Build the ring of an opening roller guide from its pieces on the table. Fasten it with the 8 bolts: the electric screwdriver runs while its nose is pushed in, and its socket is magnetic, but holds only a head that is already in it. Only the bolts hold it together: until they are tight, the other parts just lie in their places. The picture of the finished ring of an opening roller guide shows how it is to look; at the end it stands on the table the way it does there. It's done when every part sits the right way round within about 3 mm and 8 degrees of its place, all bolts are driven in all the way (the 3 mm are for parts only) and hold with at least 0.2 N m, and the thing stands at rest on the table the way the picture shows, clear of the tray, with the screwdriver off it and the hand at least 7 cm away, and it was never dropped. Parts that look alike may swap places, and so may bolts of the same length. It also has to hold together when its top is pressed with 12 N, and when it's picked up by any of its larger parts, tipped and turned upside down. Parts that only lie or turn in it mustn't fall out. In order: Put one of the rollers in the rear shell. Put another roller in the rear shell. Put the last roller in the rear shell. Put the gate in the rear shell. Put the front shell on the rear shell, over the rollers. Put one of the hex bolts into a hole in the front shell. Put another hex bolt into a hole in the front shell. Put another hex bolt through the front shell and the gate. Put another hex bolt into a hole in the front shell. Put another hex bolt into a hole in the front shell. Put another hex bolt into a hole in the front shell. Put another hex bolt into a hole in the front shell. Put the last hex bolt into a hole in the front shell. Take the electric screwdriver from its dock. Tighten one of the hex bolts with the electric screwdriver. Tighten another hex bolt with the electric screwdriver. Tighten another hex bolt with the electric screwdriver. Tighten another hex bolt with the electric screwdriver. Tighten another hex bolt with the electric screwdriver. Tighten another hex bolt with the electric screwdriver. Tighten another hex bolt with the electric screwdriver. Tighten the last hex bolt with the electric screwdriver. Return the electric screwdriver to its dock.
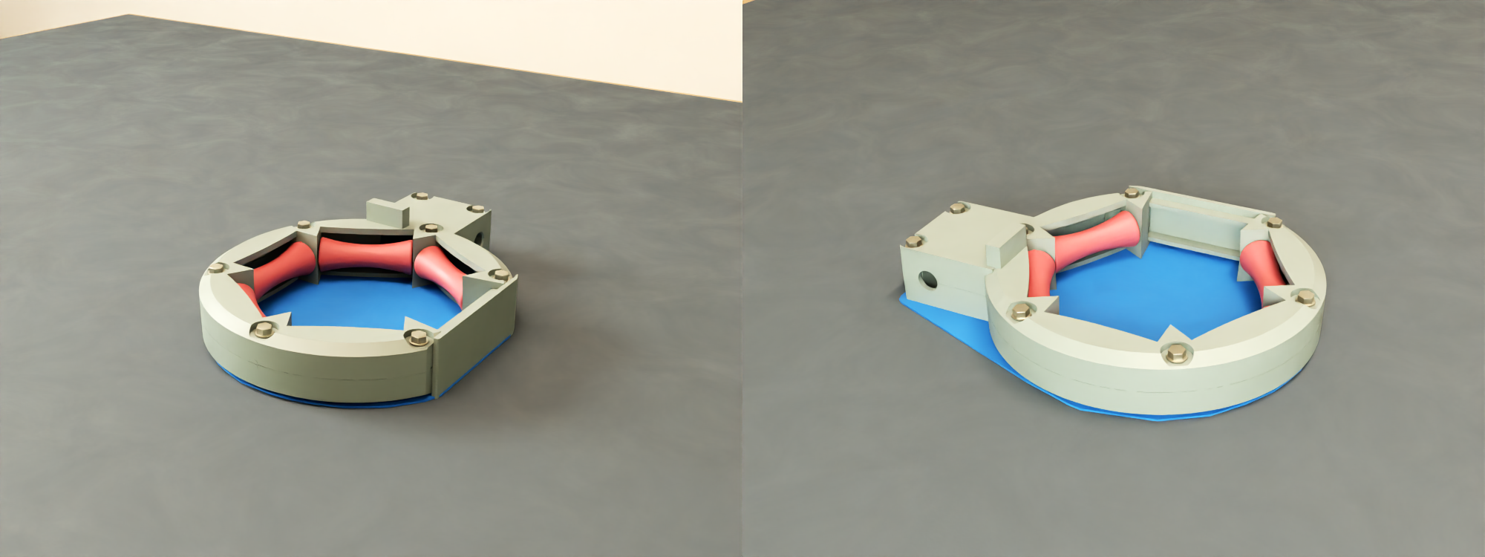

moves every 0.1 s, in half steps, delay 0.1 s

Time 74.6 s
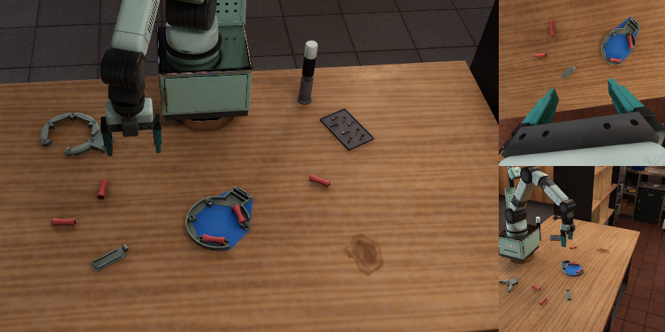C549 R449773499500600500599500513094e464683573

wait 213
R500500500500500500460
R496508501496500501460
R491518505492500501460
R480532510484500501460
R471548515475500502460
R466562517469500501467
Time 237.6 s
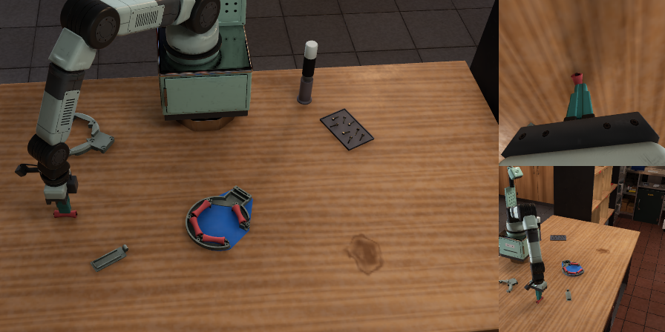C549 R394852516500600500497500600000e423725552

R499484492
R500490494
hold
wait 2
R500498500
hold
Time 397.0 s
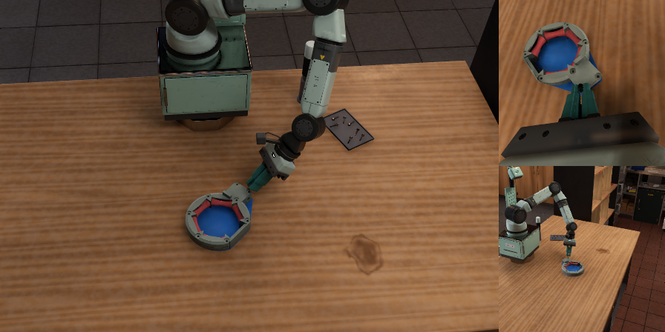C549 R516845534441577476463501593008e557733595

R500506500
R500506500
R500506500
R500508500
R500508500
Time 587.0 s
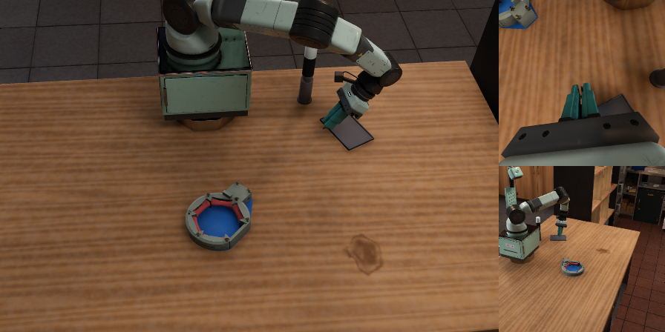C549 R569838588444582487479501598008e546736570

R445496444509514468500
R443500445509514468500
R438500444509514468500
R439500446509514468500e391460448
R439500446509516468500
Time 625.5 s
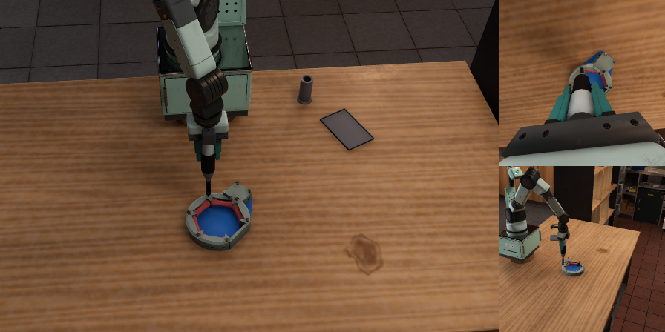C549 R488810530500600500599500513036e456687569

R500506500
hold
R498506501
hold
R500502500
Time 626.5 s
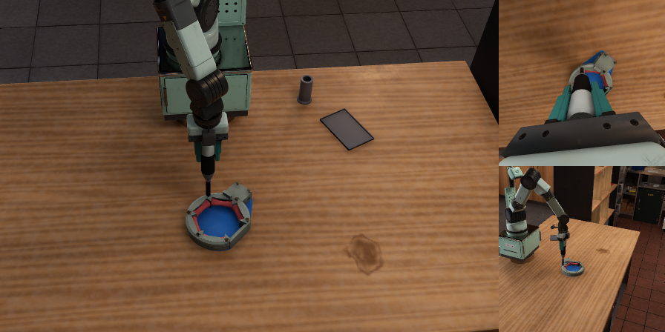C549 R488811530500600500599500513036e457687568

hold
R500504500
R500506500
hold
R501506502
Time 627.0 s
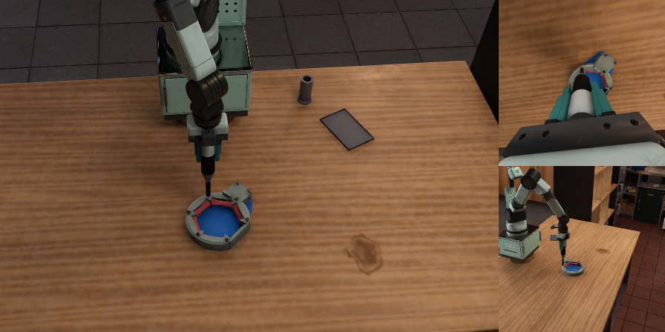C549 R488811530500600500599500513036e457687568

hold
hold
R500506500
hold
hold
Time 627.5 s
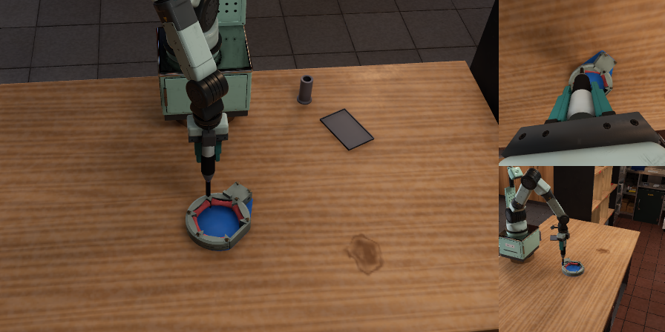C549 R488812530500600500599500513036e457687568

R501506502
hold
hold
hold
hold
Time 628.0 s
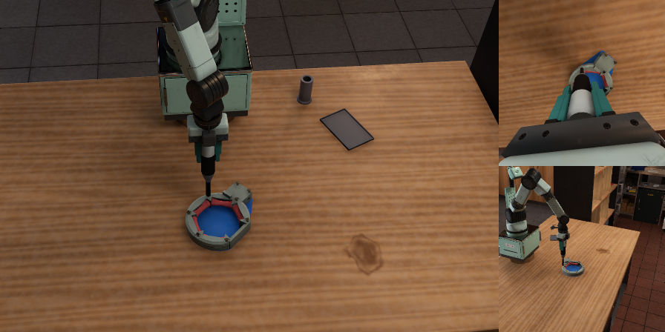C549 R488812530500600499599500513036e457687568

hold
hold
hold
R500504500
hold
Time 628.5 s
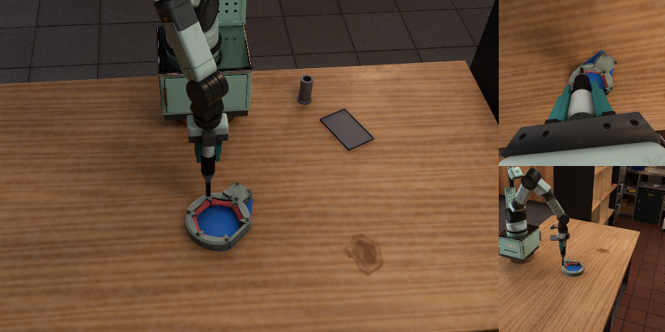C549 R488812530500600499599500513036e457687568

R498504501501500497500
R489504497501500491500
R480504496503500482500e437518501
R467504496504500473500
R457504497506500465500
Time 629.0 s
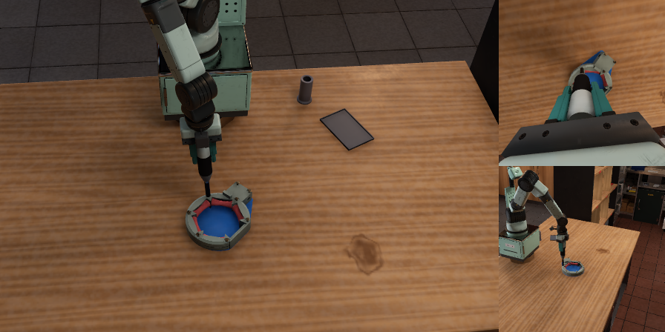C549 R485812529509600501599491513036e450689568

R453506496505500463500
R455510497506500465500
R457514497506500467500
R464512499505500471500
R485500500501500491500
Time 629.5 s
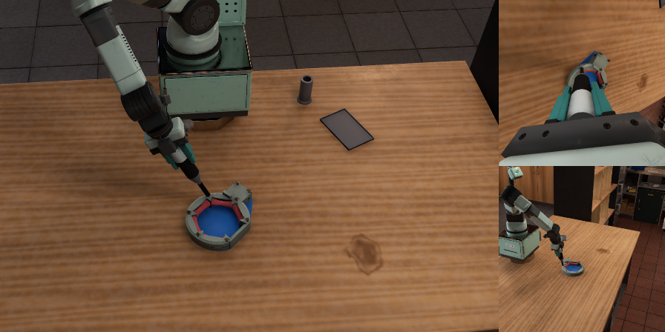C549 R473814528541591505590459512036e417704575

R504486501501500508500
R515474500498500520500
R517470501496500527500
R515474500496500528500e580442494
R513476496496500528500
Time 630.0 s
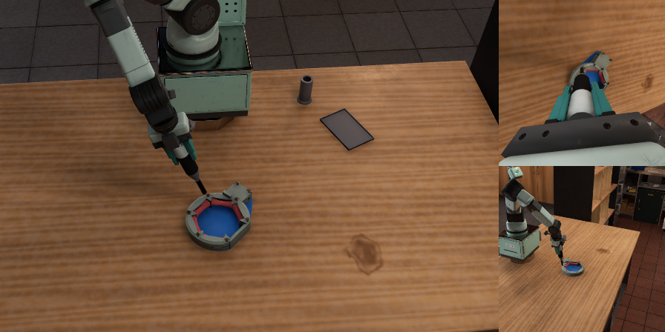C549 R474810528528596503595471513036e424698575

R510482497496500528500
R507488496496500528500
R505498494497500524500
R501506496498500520500
R499516498497500511500
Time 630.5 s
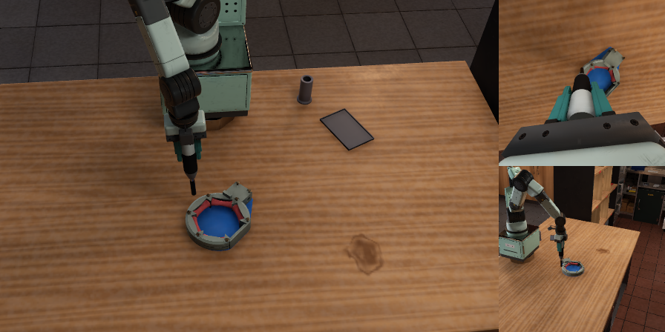C549 R476808527504600501599496513036e444688573

R498522501
R498524501
R500522500
R502516499
R500508500
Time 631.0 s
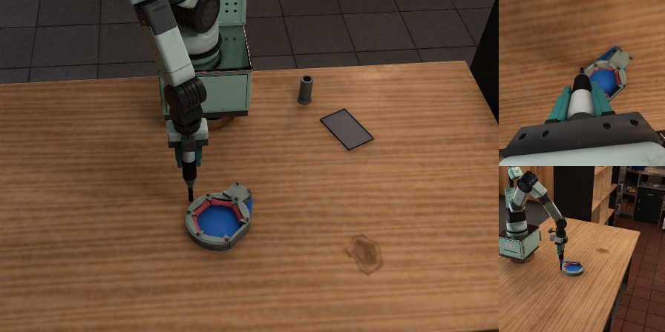C549 R476814527501600500599499513036e448690568

hold
hold
hold
R500498500
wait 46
R502498499
R503496497
R503496497
R505496496
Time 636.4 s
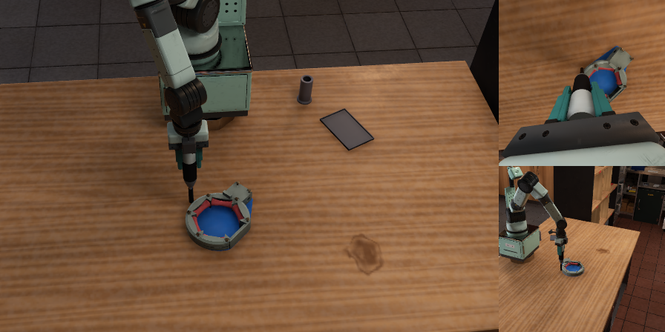C549 R476815527501600500599500513036e448691567

R505498496
R503498497
R503498497500500500500
R503498497
hold
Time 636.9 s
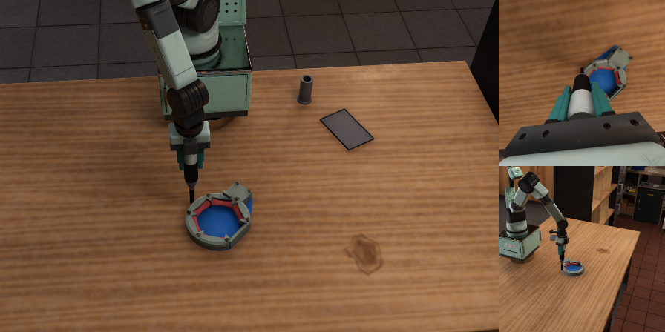C549 R477815526500600500599500513036e449691566

R501498497
hold
hold
hold
hold
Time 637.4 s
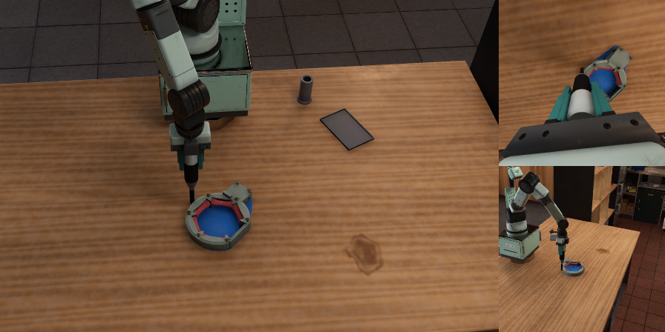C549 R477815526499600501599500513036e449691566

hold
hold
hold
hold
hold
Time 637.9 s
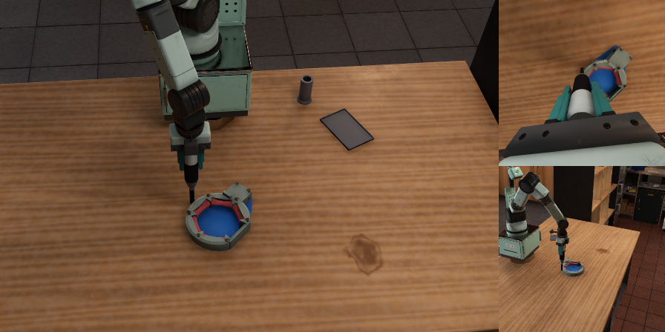C549 R477815526499600501599500513036e449691566

hold
R502498499
R501498502
R499498503
R497494503
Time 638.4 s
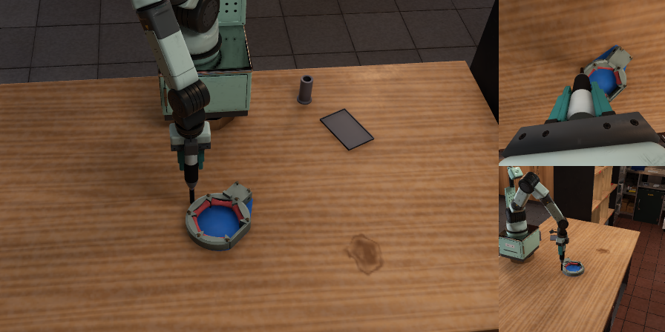C549 R477815526499600500599501513036e449691566

R495488504
R497480503
R501470502e493488519
R509466501
R520472504
